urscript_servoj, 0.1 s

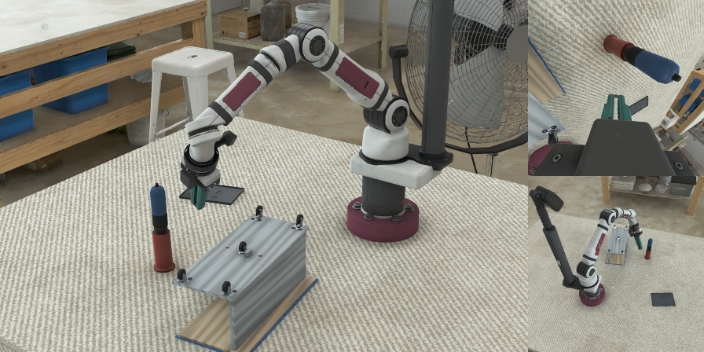R joints 16 43 80 -56 86 -19, 381 -237 154, -32 -42 -85, -6 -89 46, 6. Camera 1475 824 887, -71 -57 -41, -61 79 -3
servoj([0.2879, 0.7531, 1.3960, -0.9744, 1.4926, -0.3360])
rq_move(236)

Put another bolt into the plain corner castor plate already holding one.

servoj([0.2389, 0.7568, 1.2786, -0.8716, 1.5159, -0.2816])
rq_move(244)
